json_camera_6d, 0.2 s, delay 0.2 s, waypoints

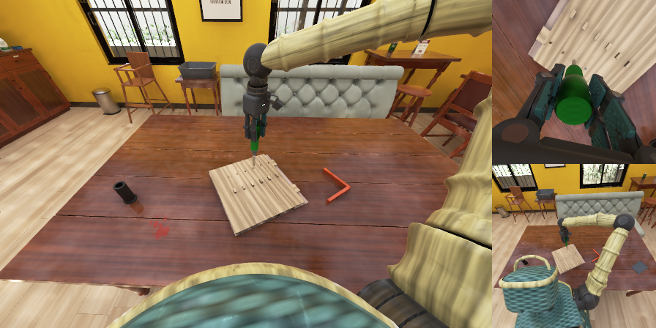R 34 -116 615, 0 72 69, -69 50 -52, 36. Base. Camera 549, 0 -72 -69
{"arm": {"position": [0.034, -0.116, 0.615], "rotation": [0.724, 0.479, -0.497, -0.690, 0.498, -0.525], "gripper": 0.036}, "base": [0.000, 0.000, 0.000]}

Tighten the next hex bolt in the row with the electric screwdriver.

{"arm": {"position": [0.034, -0.111, 0.620], "rotation": [0.724, 0.479, -0.496, -0.689, 0.498, -0.526], "gripper": 0.000}, "base": [0.000, 0.000, 0.000]}
